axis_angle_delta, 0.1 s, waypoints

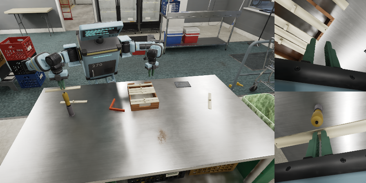R 460 -358 1043, 1 -1 -100, 18 98 -1, 7. L 409 367 942, 0 -1 -100, -11 99 -1, 22. Base. Camera 1502 -240 1681, -74 32 -60, 40 92 0

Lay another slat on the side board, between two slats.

right position: -3.6 5.5 -5.0; rotation: 0.17 0.43 0.89 0.7; gripper: 0.0
left position: 0.0 0.0 0.0
base: 0.0 0.0 0.0
